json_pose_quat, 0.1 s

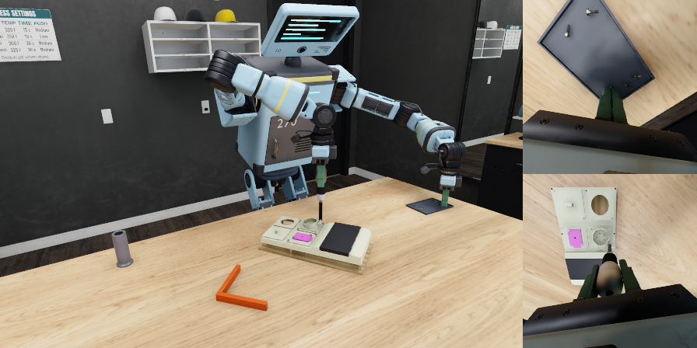R 462 -151 960, 0 0 -100, -74 68 0, 34. L 531 398 775, 0 0 -100, -53 85 0, 2. Base. Camera 1203 -731 1294, -85 42 -31, 46 89 -5
{"right": {"position": [0.462, -0.151, 0.960], "rotation": [0.000, -0.403, 0.915, 0.000], "gripper": 0.034}, "left": {"position": [0.531, 0.398, 0.775], "rotation": [0.000, -0.275, 0.961, 0.000], "gripper": 0.002}, "base": [0.000, 0.000, 0.000]}

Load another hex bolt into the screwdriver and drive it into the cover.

{"right": {"position": [0.462, -0.151, 0.956], "rotation": [0.001, -0.403, 0.915, 0.002], "gripper": 0.000}, "left": {"position": [0.531, 0.398, 0.773], "rotation": [-0.001, -0.276, 0.961, 0.001], "gripper": 0.000}}
